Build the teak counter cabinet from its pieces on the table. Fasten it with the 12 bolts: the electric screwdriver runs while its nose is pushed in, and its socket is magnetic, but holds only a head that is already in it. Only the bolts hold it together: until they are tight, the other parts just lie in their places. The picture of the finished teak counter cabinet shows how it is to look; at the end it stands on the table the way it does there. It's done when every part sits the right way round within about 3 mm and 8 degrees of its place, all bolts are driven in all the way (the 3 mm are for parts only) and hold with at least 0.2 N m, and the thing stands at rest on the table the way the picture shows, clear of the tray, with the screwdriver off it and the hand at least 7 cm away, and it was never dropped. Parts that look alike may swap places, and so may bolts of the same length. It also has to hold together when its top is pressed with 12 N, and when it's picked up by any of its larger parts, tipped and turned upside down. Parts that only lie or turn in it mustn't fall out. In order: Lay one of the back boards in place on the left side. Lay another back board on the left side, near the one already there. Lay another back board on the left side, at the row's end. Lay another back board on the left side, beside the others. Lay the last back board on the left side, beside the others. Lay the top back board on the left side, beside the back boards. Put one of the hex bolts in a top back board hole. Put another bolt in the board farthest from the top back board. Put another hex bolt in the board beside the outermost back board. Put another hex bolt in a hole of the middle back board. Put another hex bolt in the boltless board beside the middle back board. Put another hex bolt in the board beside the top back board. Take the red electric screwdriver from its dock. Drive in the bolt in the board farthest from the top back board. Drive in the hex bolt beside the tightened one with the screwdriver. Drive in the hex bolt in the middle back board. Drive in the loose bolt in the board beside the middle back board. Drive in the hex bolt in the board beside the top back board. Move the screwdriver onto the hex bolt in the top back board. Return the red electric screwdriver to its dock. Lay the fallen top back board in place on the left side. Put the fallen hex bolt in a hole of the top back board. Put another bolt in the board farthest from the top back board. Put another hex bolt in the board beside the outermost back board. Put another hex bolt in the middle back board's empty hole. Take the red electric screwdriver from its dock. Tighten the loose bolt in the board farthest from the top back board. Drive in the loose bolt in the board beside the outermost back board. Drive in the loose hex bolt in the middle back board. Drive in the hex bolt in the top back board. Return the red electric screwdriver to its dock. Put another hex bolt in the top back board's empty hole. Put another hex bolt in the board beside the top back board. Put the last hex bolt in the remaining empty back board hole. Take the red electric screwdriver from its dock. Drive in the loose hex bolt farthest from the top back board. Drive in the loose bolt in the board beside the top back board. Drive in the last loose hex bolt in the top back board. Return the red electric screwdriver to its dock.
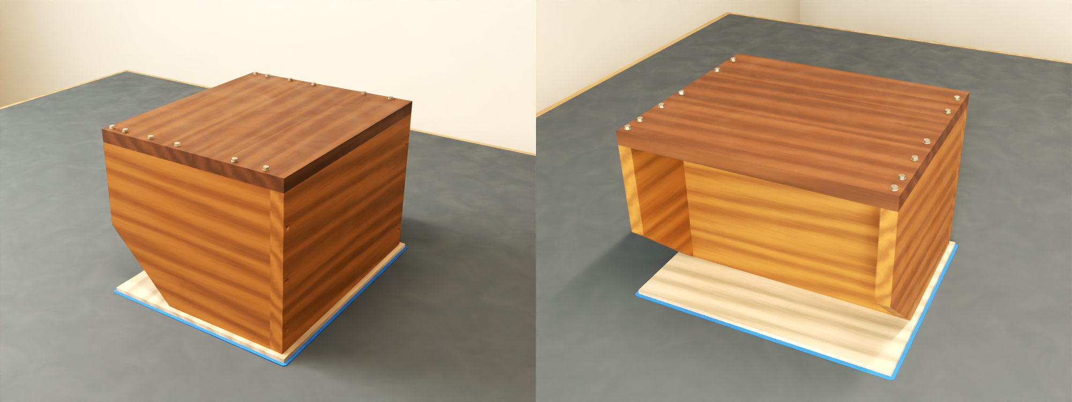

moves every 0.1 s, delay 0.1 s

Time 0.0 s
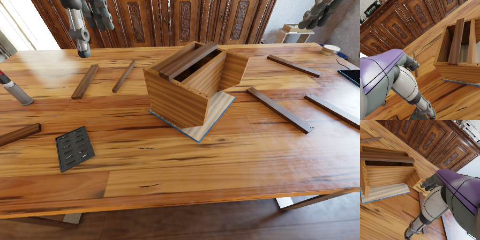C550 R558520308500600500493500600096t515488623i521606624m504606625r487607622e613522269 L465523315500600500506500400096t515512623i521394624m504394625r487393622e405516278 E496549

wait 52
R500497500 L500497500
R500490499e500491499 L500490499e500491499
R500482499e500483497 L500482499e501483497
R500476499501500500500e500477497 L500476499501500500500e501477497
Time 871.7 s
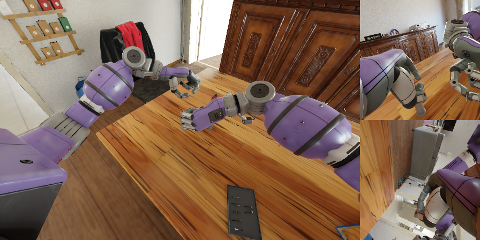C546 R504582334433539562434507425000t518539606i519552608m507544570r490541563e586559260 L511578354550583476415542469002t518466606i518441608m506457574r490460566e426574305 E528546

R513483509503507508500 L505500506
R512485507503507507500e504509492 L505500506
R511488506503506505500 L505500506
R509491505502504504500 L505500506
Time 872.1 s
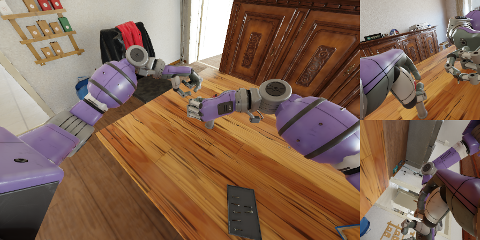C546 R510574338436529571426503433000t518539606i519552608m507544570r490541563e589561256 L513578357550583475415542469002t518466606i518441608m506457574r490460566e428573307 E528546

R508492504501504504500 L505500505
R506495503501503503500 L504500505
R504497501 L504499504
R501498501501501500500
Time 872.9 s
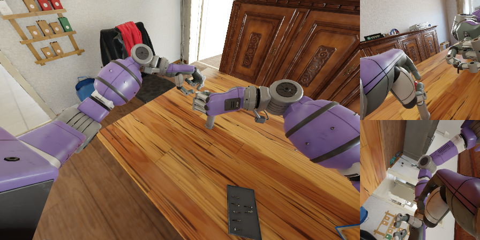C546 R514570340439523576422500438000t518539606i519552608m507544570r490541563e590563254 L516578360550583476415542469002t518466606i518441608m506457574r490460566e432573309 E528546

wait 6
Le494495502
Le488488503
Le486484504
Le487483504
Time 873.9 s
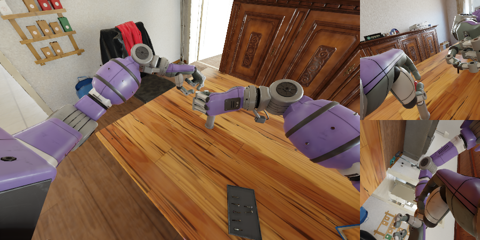C546 R514570340439523576422500437000t518539606i519552608m507544570r490541563e590563254 L516578360550583475415542469002t518466606i518441608m506457574r490460566e429570309 E528546

Le489484503
hold
hold
hold
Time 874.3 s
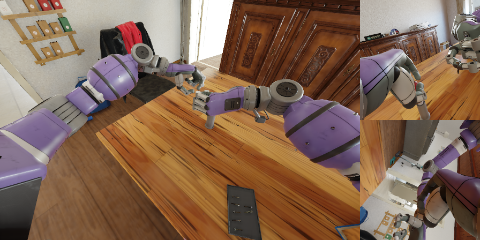C546 R514570340439523576422500438000t518539606i519552608m507544570r490541563e590563254 L516578360550583476415542469002t518466606i518441608m506457574r490460566e425564311 E528546

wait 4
B500499499
B501497497
B502494494
B504491490
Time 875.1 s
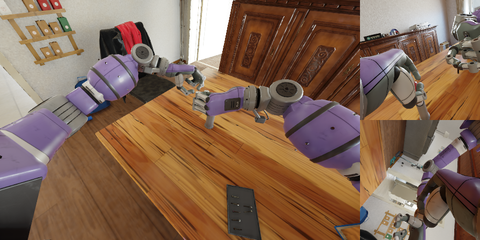C546 R514570340439523576422500438000t518539606i519552608m507544570r490541563e591563254 L516578360550583476415542469002t518466606i518441608m506457574r490460566e426564311 E528546

B505487487
B506484484
B506482482
B507479478
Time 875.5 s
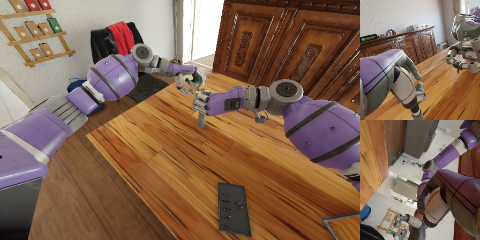C546 R514570340439523576422500438000t518539606i519552608m507544570r490541563e590563254 L516578360550583475415542469002t518466606i518441608m506457574r490460566e425564311 E528546

B508476475
B509474473
B510473472
B511470469
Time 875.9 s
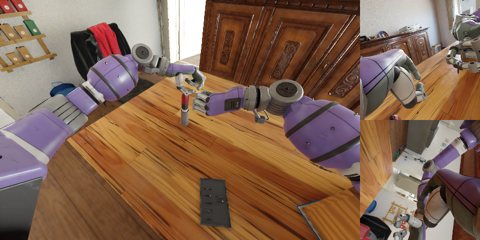C546 R514570340439523576422500438000t518539606i519552608m507544570r490541563e590563254 L516578360550583475415542469002t518466606i518441608m506457574r490460566e425564311 E528546

B511467466
B511466465
B512465464
B512463462
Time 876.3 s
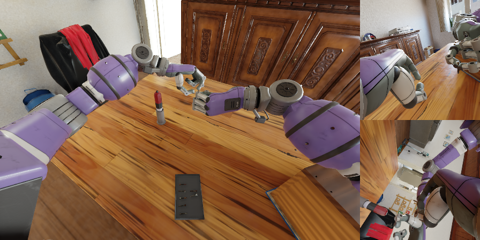C546 R514570340439523576422500438000t518539606i519552608m507544570r490541563e590563254 L516578360550583475415542469002t518466606i518441608m506457574r490460566e425564311 E528546

B512462461
B513462461
B513461460
B513461459
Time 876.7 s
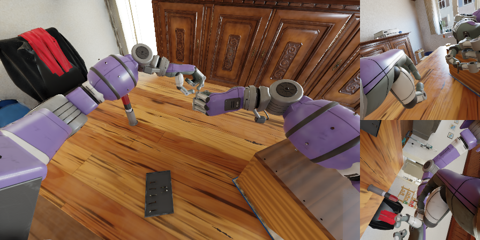C546 R514570340439523576422500438000t518539606i519552608m507544570r490541563e590563254 L516578360550583475415542469002t518466606i518441608m506457574r490460566e425564311 E528546

B513461459
B513460460
B513460459
B513462461
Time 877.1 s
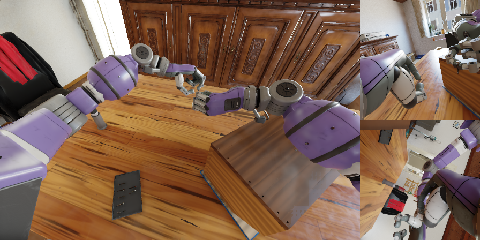C546 R514570340439523576422500438000t518539606i519552608m507544570r490541563e591563254 L516578360550583475415542469002t518466606i518441608m506457574r490460566e426564311 E528546

B513463461
B512464463
B512464463
B511467466
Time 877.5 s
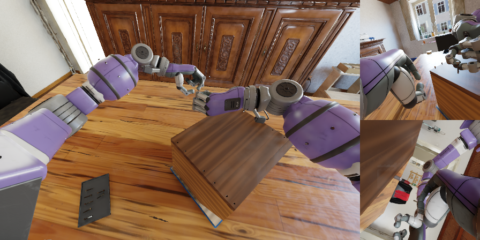C546 R514570340439523576422500438000t518539606i519552608m507544570r490541563e591563253 L516578360550583475415542469002t518466606i518441608m506457574r490460566e426564310 E528546

B511468468
B510471470
B509473472
B508476475
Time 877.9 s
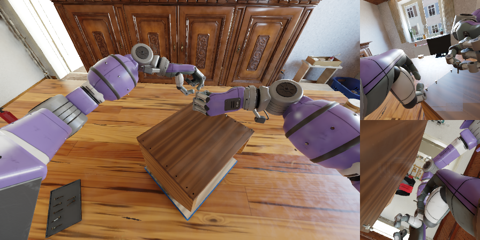C546 R514570340439523576422500438000t518539606i519552608m507544570r490541563e590563254 L516578360550583475415542469002t518466606i518441608m506457574r490460566e425564311 E528546

L499500500 B508478477
B507480479
B506483482
B505486486
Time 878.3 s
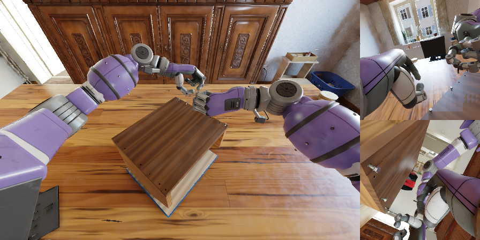C546 R514570340439523576422500438000t518539606i519552608m507544570r490541563e590563254 L516578360550583475415542469002t518466606i518441608m506457574r490460566e425564311 E528546

B504489489
B503492491
B502495495
hold
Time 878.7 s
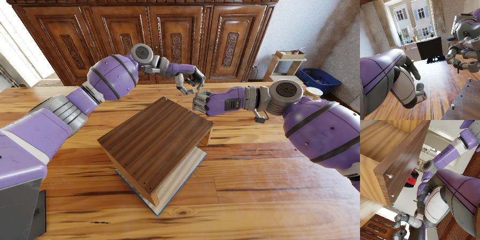C546 R514570340439523576422500437000t518539606i519552608m507544570r490541563e590563254 L516578360550583476415542469002t518466606i518441608m506457574r490460566e425564311 E528546

hold
hold
hold
hold
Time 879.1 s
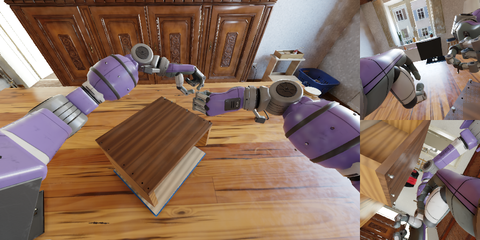C546 R514570340439523576422500438000t518539606i519552608m507544570r490541563e590563254 L516578360550583475415542469002t518466606i518441608m506457574r490460566e426564311 E528546

hold
hold
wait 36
R500502500
R500504500
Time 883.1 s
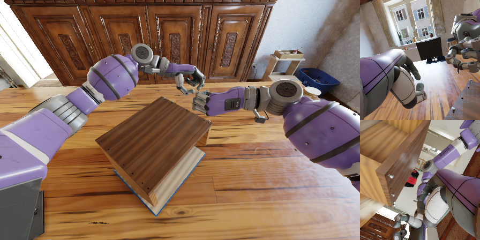C546 R514570340439523576422500438000t518539606i519552608m507544570r490541563e590563254 L516578360550583476415542469002t518466606i518441608m506457574r490460566e425564311 E528546

R499507500m499500501
R499509500r500500501
R499512499
R499514499
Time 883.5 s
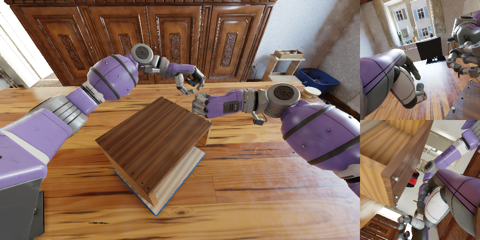C546 R514573340439523576422500437000t518539606i519552608m506544571r490541563e590565253 L516578360550583476415542469002t518466606i518441608m506457574r490460566e425564311 E528546

R498515500
R498516501
R499514500m500500501
R499512499
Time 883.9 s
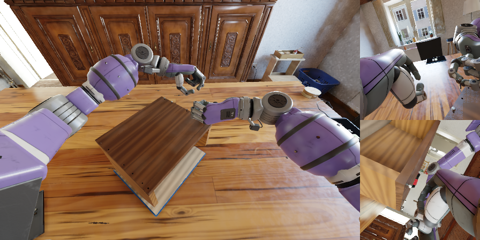C546 R513580340439523576422500438000t518539606i519552608m506544571r490541563e588568253 L516578360550583476415542469002t518466606i518441608m506457574r490460566e425564311 E528546

R499509500
R499505500
R500502500
hold
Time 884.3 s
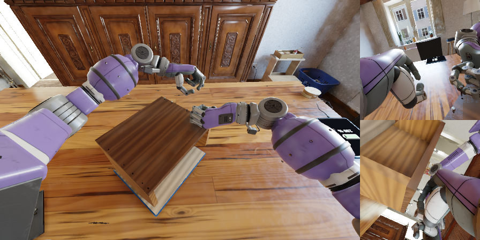C546 R512583340439523576422500438000t518539606i519552608m506544571r490541563e586570252 L516578360550583476415542469002t518466606i518441608m506457574r490460566e425564311 E528546

hold
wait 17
R499501500
hold
R499502500
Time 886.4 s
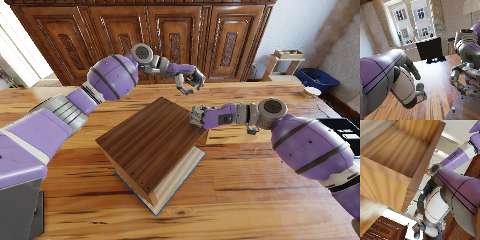C546 R512584340439523576422500438000t518539606i519552608m506544571r490541563e586571252 L516578360550583476415542469002t518466606i518441608m506457574r490460566e425564311 E528546

hold
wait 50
R501501500
R501503500
R501503500
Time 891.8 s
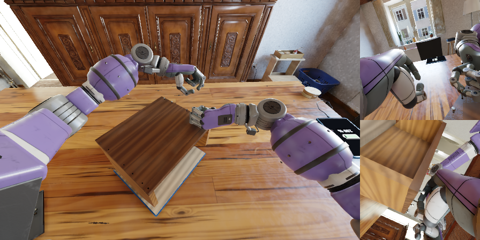C546 R512584340439523576422500438000t518539606i519552608m506544571r490541563e586571252 L516578360550583476415542469002t518466606i518441608m506457574r490460566e425564311 E528546

R500501500
hold
hold
hold
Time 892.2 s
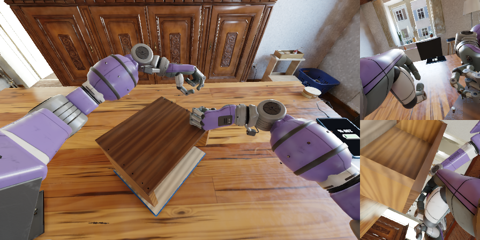C546 R512585340439523576422500438000t518539606i519552608m506544571r490541563e586571252 L516578360550583476415542469002t518466606i518441608m506457574r490460566e425564311 E528546

hold
hold
hold
hold
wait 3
